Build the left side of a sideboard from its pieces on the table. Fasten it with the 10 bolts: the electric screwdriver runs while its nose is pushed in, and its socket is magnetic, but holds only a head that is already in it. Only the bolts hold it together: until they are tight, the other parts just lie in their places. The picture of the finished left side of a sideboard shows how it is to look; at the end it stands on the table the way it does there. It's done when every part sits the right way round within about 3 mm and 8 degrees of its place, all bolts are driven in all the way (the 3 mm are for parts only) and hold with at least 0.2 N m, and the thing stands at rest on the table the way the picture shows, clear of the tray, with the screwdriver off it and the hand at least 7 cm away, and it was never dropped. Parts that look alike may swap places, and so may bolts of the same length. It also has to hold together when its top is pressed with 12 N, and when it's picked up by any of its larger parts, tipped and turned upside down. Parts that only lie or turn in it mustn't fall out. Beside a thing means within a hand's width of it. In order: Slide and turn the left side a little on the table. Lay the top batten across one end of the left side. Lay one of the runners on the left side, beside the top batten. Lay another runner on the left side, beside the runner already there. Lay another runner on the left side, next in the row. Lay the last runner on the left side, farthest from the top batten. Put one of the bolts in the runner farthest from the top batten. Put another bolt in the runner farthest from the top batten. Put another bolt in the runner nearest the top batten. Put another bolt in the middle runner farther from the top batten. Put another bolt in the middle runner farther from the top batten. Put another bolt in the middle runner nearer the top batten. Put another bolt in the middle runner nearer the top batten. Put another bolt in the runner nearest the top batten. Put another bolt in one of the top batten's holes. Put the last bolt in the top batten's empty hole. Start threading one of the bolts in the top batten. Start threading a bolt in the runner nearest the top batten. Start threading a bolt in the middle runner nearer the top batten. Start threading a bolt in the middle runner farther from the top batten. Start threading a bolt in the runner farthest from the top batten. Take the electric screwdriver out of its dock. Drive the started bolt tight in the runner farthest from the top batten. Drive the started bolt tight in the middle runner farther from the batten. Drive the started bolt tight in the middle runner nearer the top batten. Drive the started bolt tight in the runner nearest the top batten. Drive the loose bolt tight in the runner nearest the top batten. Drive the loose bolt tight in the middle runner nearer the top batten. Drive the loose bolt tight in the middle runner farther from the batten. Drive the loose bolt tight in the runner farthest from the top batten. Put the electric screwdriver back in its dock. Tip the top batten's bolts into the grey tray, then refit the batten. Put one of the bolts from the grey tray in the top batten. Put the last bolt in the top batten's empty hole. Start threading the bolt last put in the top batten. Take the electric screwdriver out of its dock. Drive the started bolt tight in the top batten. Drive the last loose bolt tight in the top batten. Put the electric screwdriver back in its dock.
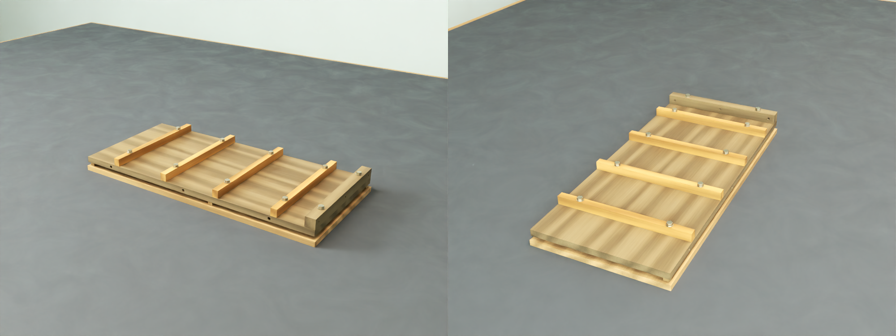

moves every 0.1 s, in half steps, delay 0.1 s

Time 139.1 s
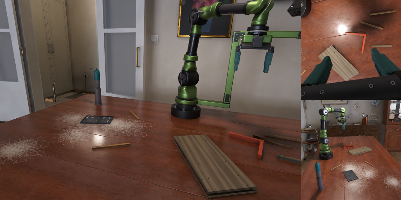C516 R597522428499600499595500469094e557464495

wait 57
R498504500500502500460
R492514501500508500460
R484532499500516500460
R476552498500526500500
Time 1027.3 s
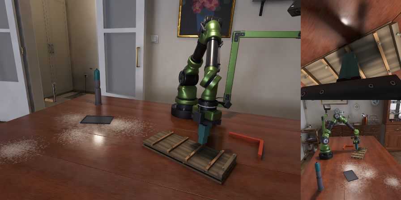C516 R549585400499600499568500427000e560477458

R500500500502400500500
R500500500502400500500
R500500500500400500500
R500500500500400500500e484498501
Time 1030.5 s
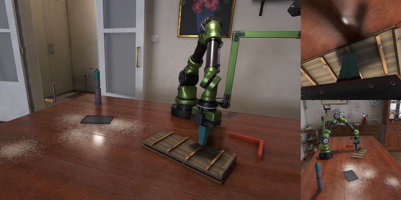C516 R549586400499600499545500411000e565479458

R500502502500600500500
R500502502500600500500
R500504500500600500500
R500502500500574500500
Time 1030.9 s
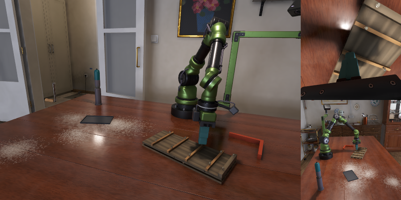C516 R549586400499600500470500405000e572481457

R500498500500534500530
R500494500
R500490500
hold
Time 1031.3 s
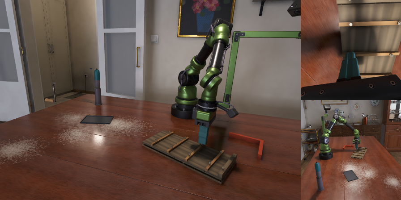C516 R549586400499600500448500415005e573481458

hold
R500498500
hold
hold
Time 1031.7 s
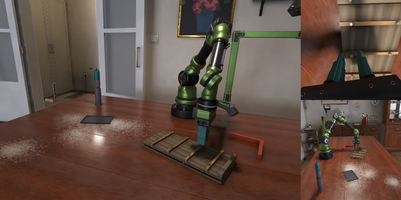C516 R549585400499600500448500415030e573480458

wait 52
R498500500500494500500
R498498502500486500500
R495496503500466500500
R491494509500440500500
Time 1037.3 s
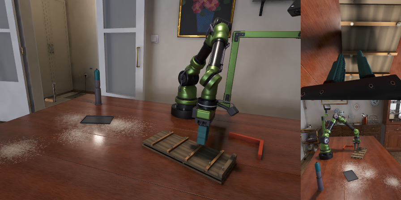C516 R549584400499600500456500410030e571480458

R486496512500418500500
R486498514500404500500
R484500514500396500500
R484500514502396500500
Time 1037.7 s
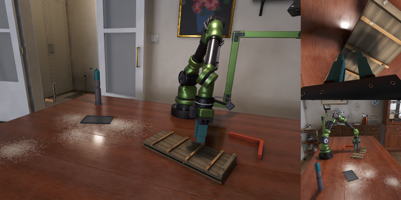C516 R546584403499600499519499402030e564476461

R484500514502396500500
R484498514500396500500
R484498514500396500500e474492510
R484500512500396500500
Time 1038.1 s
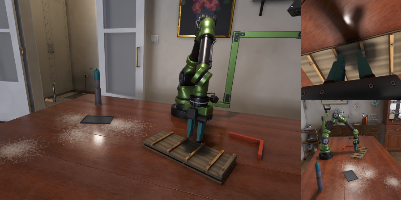C516 R542583406499600499584500445030e557474463

R484500512500396500500
R484500514500396500500
R483500516502396500500
R483500516502396500500
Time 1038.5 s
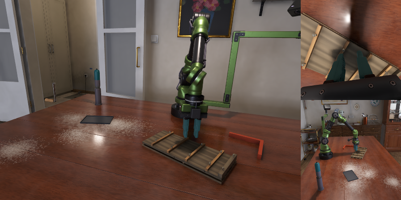C516 R539584409500600499598500521030e550473465

R488504512500410500500
R491506509500432500500
R493506505500458500500
R497506504500480500500
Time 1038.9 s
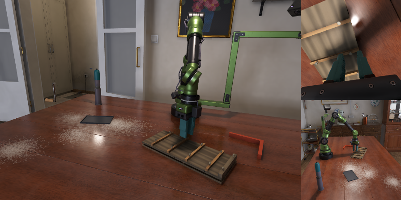C516 R536584411500600500571500571030e547472466

R500506502
hold
R500500500
hold
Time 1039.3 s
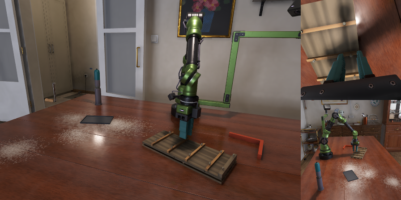C516 R536585411500600500564500577030e546473466

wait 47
R500500500500500500470
hold
hold
hold
hold
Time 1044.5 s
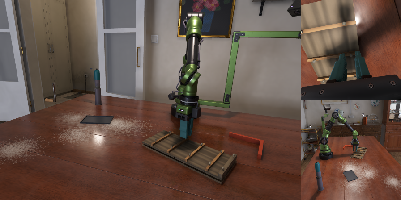C516 R536585411500600500564500577008e546473466

hold
hold
R498502502
R498504502
R498506502
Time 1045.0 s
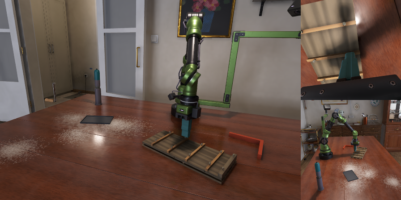C516 R536585412500600500564500577000e546473466

R500508500
R500506500
R502504500500502500500
R502506502500536500500
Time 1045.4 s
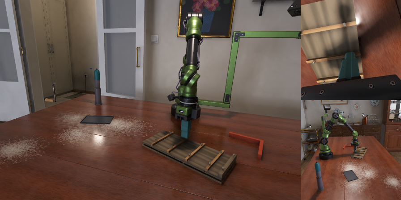C516 R536586411500600500564500577000e546473465

R500506502500576500500
R502506502500598500500
R502506500500604500500
R500506500500604500500
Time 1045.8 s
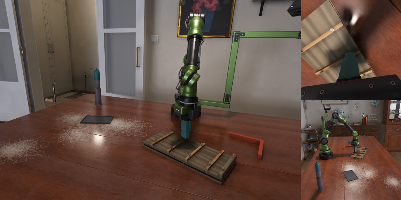C516 R536586412500600499596501530000e550473465

R500506500500604498500e528506490
R502506502500604498500
R502506500502604500500
R500506502502604500500
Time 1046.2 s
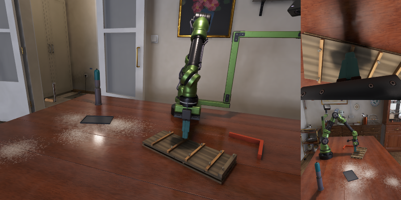C516 R536586411500600499588500453000e555474463

R500506502500604500500
R500506502500604500500
R500504502500604500500
R500504500500604500500
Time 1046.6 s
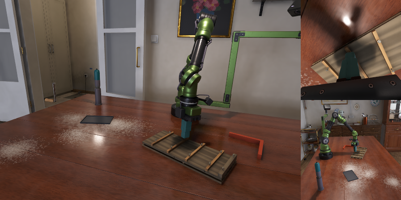C516 R535586411499600500539500408000e559475462

R502504500500604500500
R502504502500604500500
R500504502500602500500
R500500502502570500500
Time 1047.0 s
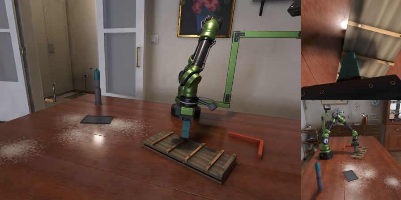C516 R535586412499600500462499407000e566476461

R500496500502524500500
R500496500500470500500
R500498500500426500500
R500500498500406500500
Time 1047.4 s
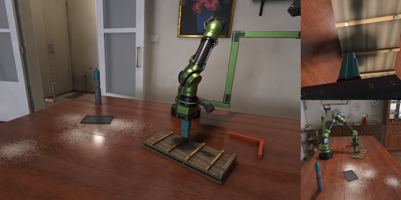C516 R535586412499600501452500413000e566476461

R500500498500400500500
R500500500500398500500e477492506
R500500500500400500500
R500498500500400498500
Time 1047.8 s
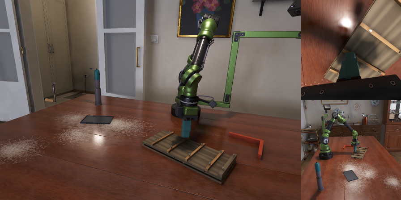C516 R535586412499600500526500403000e560474463

R500500500500400500500
R500500500500400500500
R502500500500400500500
R500500500500400500500
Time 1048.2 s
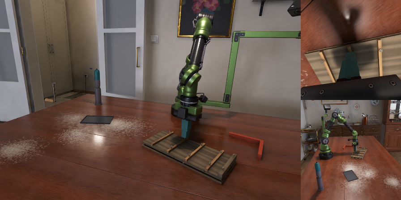C516 R535586411499600499585500448000e554473464

R500500502500400500500
R500500500500400500500
R500500500500400500500
R500500500500400500500
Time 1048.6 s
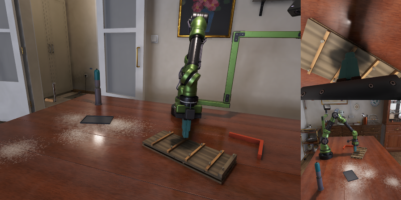C516 R536586412500600499598500522000e549473465

R500500500500400500500
R500500500500400500500
R500500500500400500500
R500500500500400500500e490500500
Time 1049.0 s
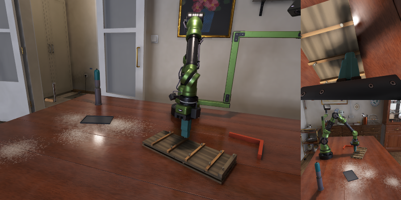C516 R536586412500600500555500584000e545473466

R500500500500402500500
R500502500500434500500
R500506500500476500500
R500506500
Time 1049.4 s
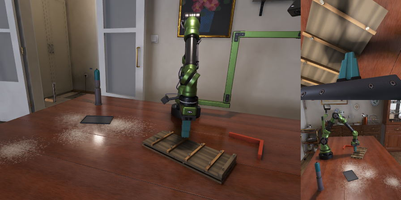C516 R536586412500600500500500600000e543473466

R500504500500502500500
R500504500500534500500
R500504500500576500500
R500504500500598500500
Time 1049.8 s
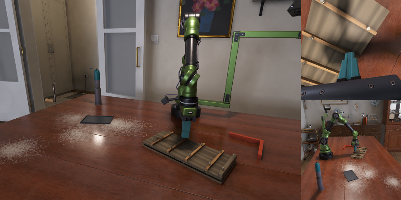C516 R536586411501600500518500598000e544473465

R500504502500602500500
R500504502500602500500
R500504502502602500500
R500504500502604500500
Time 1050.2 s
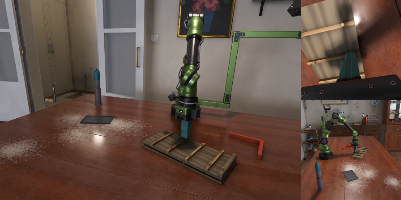C516 R536586411500600499574501567000e547473465

R500504500500604500500
R500504502500602500500
R500504502500602500500
R502504502500602500500
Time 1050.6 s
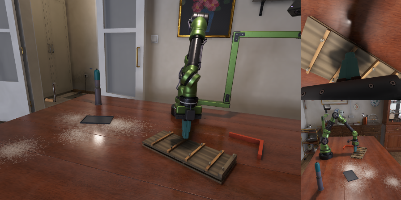C516 R536586411500600499600500496000e552473464

R500504502500604500500
R500504502500604500500
R502504502500602498500e532508489
R502506502500602498500
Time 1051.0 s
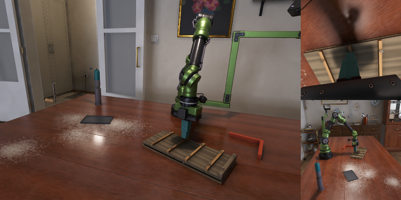C516 R535586411499600499569500428000e557474463

R502506500502602500500
R502506502502604500500
R502506502500604500500
R502506502500602500500
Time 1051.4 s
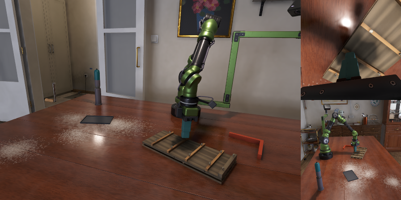C516 R535586412499600500490500401000e565476461

R500504502500600500500
R502502500500568500500
R502500500500528500530
R500494500
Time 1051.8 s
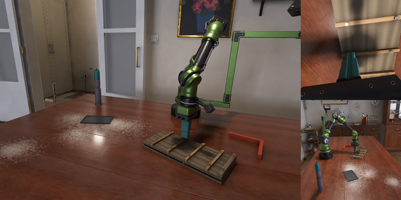C516 R535586412499600500437500422000e570478460

R500490500
R500492500
hold
hold
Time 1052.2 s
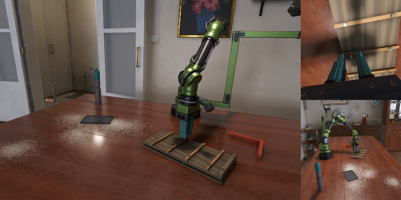C516 R535585412499600500436499423030e570477461

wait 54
R500498502500494500500
R498494502500482500500
R493494505500458500500
R489494508500434500500
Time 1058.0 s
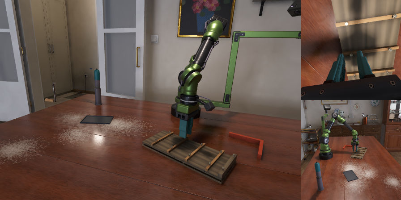C516 R535584412499600500444500417030e568476462

R486498512500414500500
R484500514500402500500
R484500514500396500500
R486500514502394500500
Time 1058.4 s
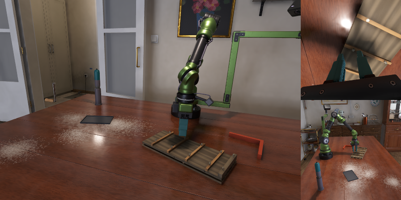C516 R532584415499600499508500400030e560473465

R486500514502396500500
R484500514500396500500
R484500514500396500500
R485498516500396500500
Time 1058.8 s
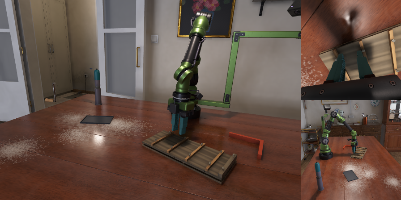C516 R528584418499600499578500437030e553471468

R486500514500396500500
R484502512500396500500
R484500514500396500500
R484500514500400500500
